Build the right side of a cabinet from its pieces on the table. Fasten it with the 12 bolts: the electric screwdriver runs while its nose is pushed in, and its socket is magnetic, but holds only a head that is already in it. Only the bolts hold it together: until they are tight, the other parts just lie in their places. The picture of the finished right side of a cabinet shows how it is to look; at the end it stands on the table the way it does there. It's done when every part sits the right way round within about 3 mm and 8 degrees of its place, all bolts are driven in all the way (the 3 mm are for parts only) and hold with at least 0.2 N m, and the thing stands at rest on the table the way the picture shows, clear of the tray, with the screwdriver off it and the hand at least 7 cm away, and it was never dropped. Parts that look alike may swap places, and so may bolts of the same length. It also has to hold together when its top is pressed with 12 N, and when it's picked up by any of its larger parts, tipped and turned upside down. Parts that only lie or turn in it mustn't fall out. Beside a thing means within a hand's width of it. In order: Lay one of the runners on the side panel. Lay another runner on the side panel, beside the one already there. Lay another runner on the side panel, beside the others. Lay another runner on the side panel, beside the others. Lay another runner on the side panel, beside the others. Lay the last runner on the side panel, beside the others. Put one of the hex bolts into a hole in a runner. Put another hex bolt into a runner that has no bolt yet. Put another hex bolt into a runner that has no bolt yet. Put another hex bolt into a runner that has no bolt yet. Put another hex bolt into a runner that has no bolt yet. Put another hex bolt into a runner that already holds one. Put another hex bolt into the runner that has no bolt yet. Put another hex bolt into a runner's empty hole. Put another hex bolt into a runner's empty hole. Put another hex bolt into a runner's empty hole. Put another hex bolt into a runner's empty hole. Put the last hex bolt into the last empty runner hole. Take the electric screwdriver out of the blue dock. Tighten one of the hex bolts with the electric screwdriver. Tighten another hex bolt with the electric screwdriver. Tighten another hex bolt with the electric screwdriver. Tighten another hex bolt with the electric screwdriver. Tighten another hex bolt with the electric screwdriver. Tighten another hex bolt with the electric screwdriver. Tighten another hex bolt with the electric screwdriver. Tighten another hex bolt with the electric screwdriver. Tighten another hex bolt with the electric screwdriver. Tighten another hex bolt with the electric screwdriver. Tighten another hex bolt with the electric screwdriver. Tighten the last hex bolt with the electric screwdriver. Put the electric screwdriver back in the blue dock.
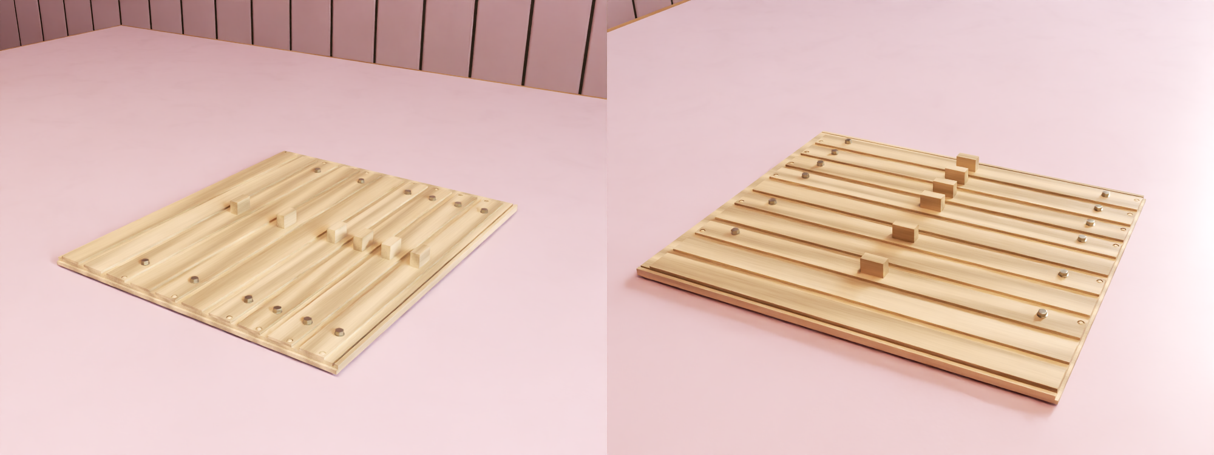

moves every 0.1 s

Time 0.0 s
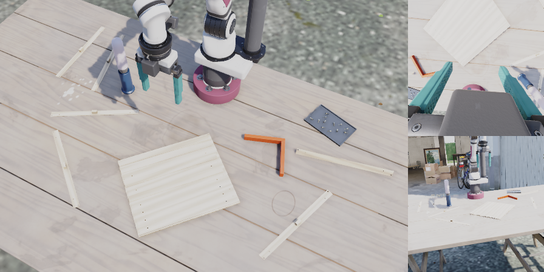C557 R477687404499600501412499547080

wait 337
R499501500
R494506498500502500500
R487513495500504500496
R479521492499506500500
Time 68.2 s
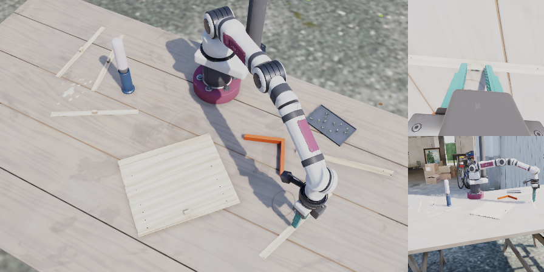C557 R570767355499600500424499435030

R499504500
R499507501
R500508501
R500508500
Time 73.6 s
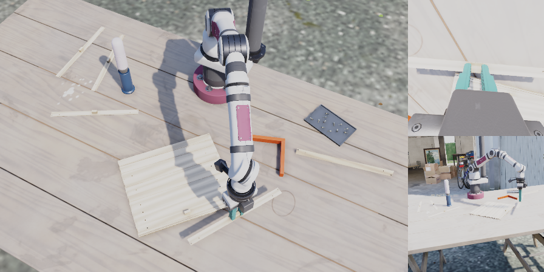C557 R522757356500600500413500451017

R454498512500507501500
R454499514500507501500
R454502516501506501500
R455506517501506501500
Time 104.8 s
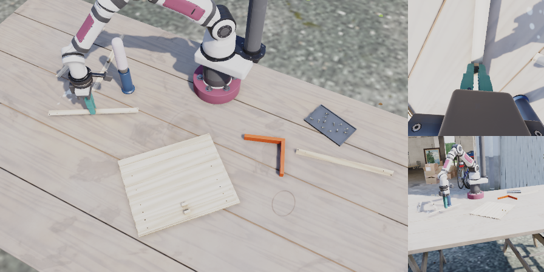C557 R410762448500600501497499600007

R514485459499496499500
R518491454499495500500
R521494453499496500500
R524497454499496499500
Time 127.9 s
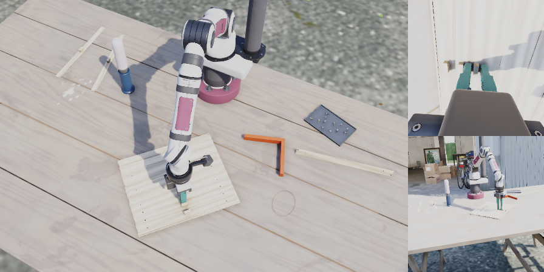C557 R486769373500600501467499594016

R500496500
R500489500
R505483499
R513479497500502500500
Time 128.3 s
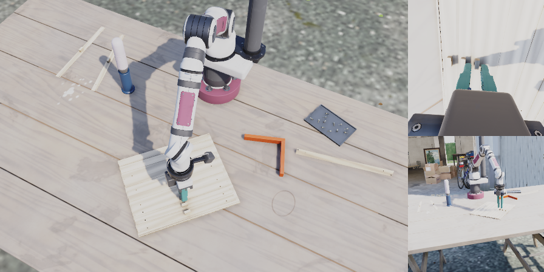C557 R488764373500600501467499595016

R525480496500504500500
R538485497500506500500
R546490498500506500500
R551496499501507499500
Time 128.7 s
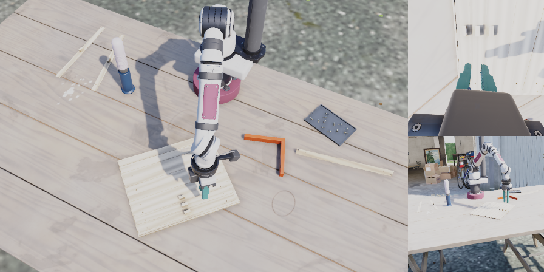C557 R505757371499600500476500597016

R553500501501507499500
R554501504500507499500
R553501506500508499503
R552500507500508499500
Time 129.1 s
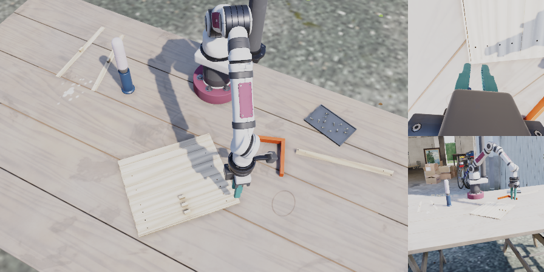C557 R528758373499600501487499599019

R551500509500507499497
R551501510500507499500
R551502511500508499495
R551501513500508499500
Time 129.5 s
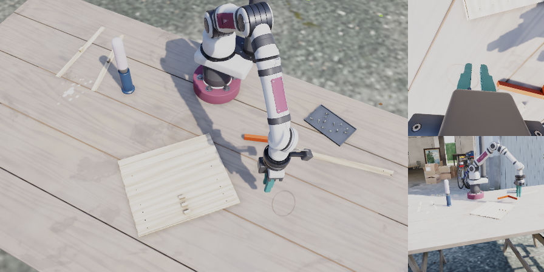C557 R551758377499600500499500600014

R550500515500507498500
R548500516500507498500
R548500518501507499500
R548500520501507499500
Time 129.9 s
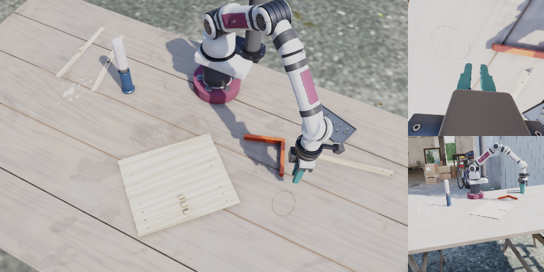C557 R572757385500600500510500600014

R548500521500507499500
R547501523500507499500
R547502526500507499500
R545505528500507499500
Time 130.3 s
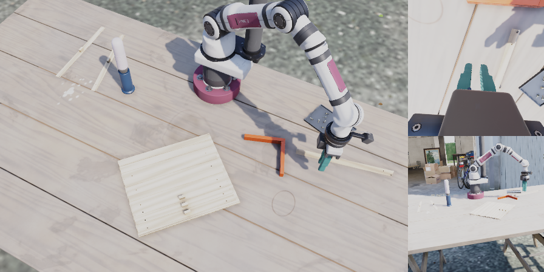C557 R593758395500600500520500598014

R541508528501507499500
R537510525501506499500
R528512520500505499500
R516514512
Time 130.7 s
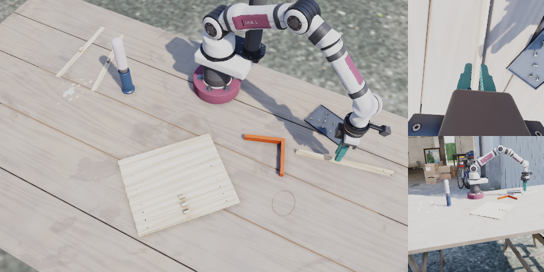C557 R606763405500600500528500596014

R506512506
R502506502
hold
R500500500
hold
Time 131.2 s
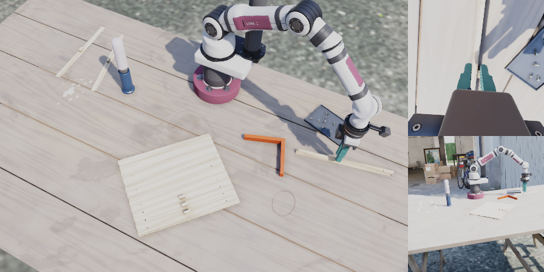C557 R607765406501600500528500596014

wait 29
R500501500
R500505500
R500509499
R500510498
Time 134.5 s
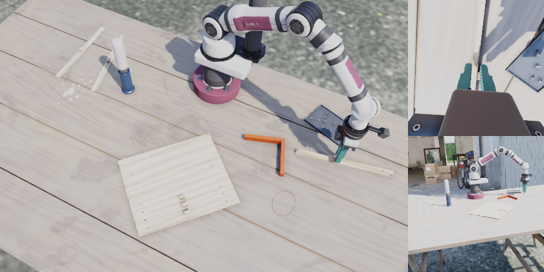C557 R607766406501600500528500596014

R499508498
R499504497
R499501496
R499500495
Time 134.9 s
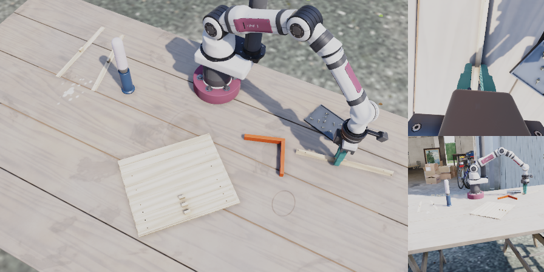C557 R607769404501600500528500596014

R498500495
R498501495
R499502496
R499502497
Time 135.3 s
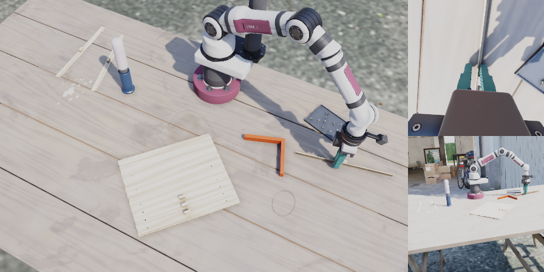C557 R606770402501600500528500596014

R499502498
R500502499
hold
hold
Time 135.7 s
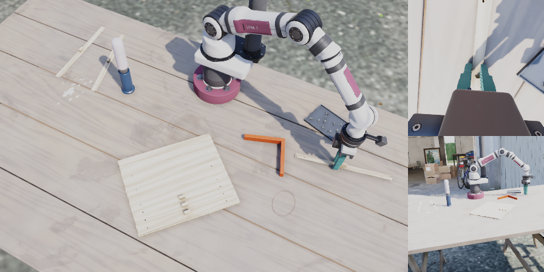C557 R606770402501600500528500596014

hold
hold
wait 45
R500498500
R500492500
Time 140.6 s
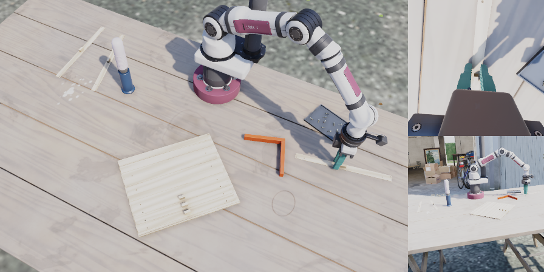C557 R606770402501600500528500596014

R500487500500498500505
R501488500500491500500
R502491500500484500506
R503493499500477500500
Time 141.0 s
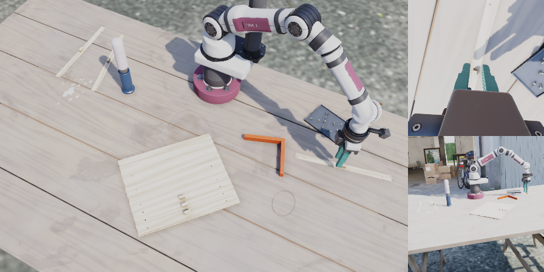C557 R607765402501600500515500599020

R503495499501473500503
R503498499501470500500
R504500499500469500505
R504500499500469499500
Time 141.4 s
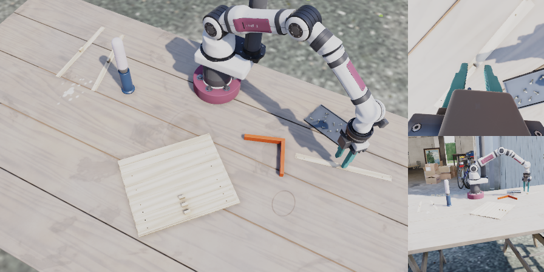C557 R608764402500600501471499596028

R504499499500470499500
R504499500500470500500
R504500500500469500500
R504501499500469500500
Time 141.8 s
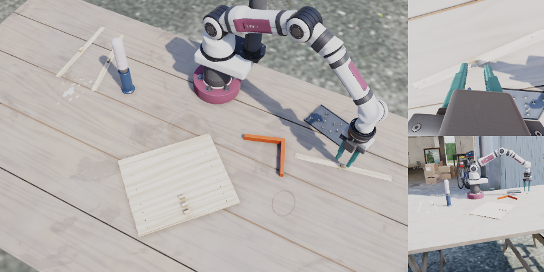C557 R610764402500600501426499568028

R503502499500470500505
R503503499500472500500
R503504499500477500500
R502507499500484500497
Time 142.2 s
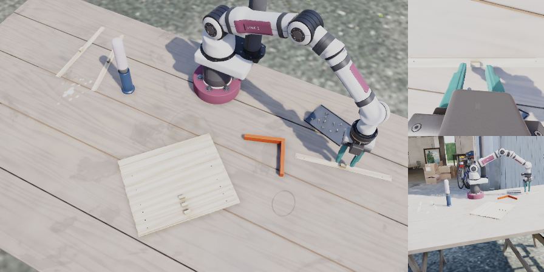C557 R611765401499600501406499535033

R501507499500490499500
R501504499
R500501500
hold
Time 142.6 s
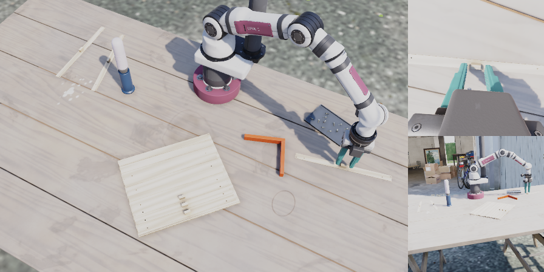C557 R611767401500600501404500529030

hold
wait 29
R500502500
R500506500
R500509500
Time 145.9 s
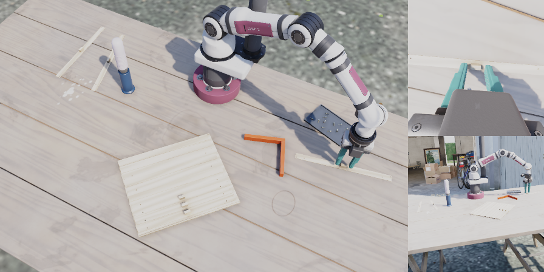C557 R611768401500600501404500529030

R500509500
R500507500
hold
hold
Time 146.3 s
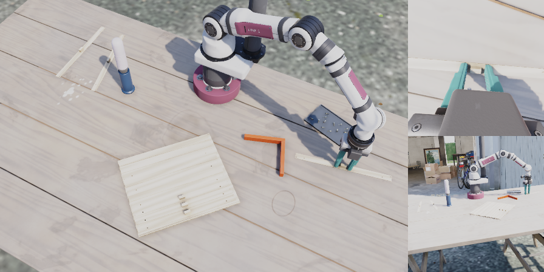C557 R611771401500600501404500529030

R500499500500500500470
hold
R500500500
hold
hold
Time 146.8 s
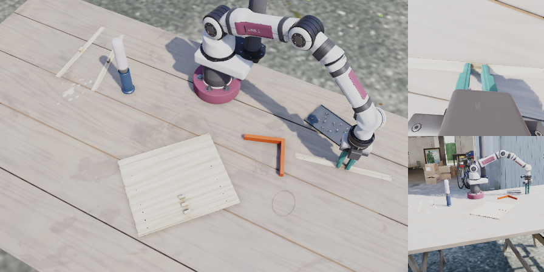C557 R611771401500600501404500529017

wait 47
R500499500
R500493500
R499486499
R494481495500499501500
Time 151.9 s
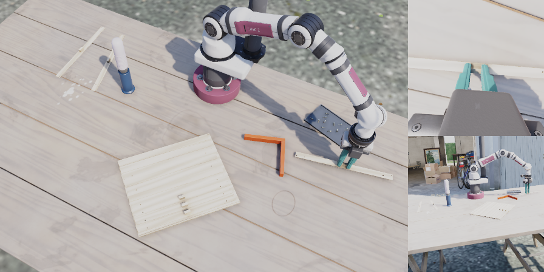C557 R611768401500600501404500529017

R486479490500497501500
R475482484500496500500
R466486480500495500500
R460490477500494501500
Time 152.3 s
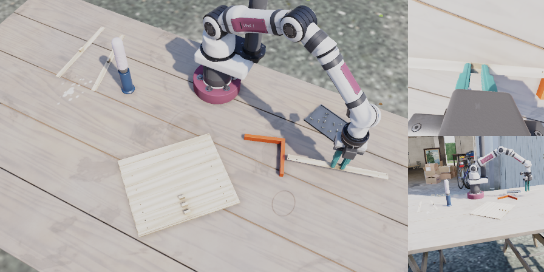C557 R601760395501600501403500524017

R457494476500494501500
R454497477500494501500
R452499479500494501500
R450498481500493501500
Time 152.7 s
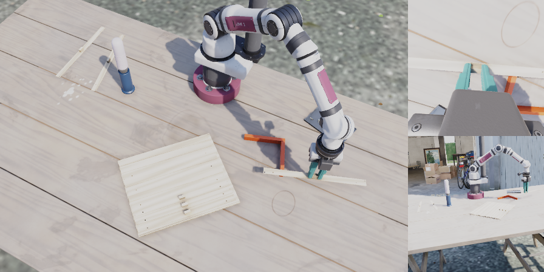C557 R581758385501600501401501515017

R450498484500493501500
R450499487500493501500
R449499488500493502500
R449499489500493502500
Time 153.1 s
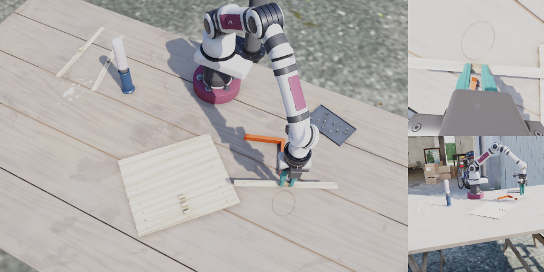C557 R559757379500600501400500504017

R449500491500493501500
R448499492500493501500
R448499493500493501500
R448499494500493501500
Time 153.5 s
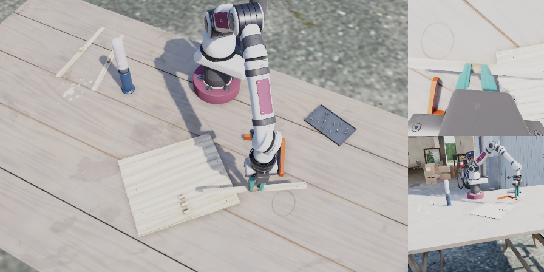C557 R536757375500600501400500493017

R448499496500493501500
R449498498500493501500
R448498501500493501500
R448499503500492501500
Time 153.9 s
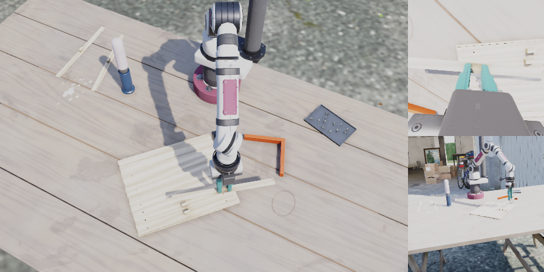C557 R514756374500600501402501482017

R449500504500492502500
R450503507500493502500
R452507509500493501500
R460513508500494501500
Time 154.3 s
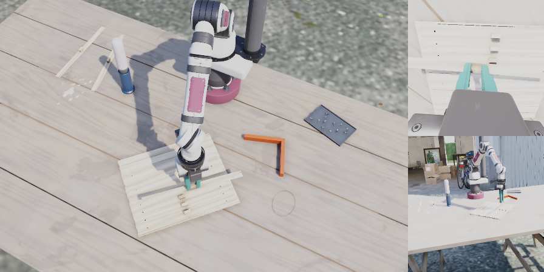C557 R492757377500600501404500471017

R471518507500496501500
R483520505500498501500
R494519503500499501500
R499514501
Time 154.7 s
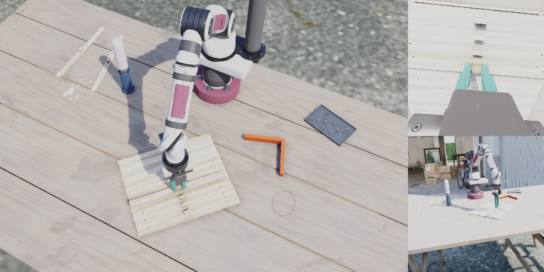C557 R484765380499600501406500467017

R500509500
R500504500
hold
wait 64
R500501500
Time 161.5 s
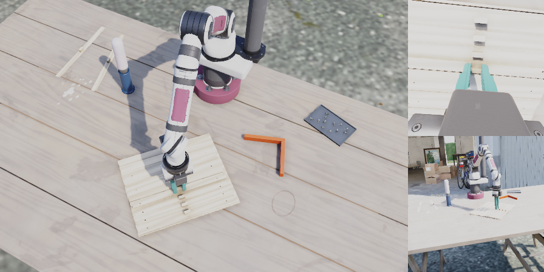C557 R484767380499600501406499467017

R500503500
R501503500
R501502500
R500502500
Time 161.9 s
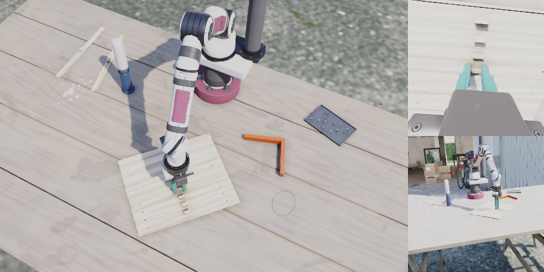C557 R484768380499600501406499467017

R499502500
R500502500
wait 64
R500501500500500500514
R500501500500500500509
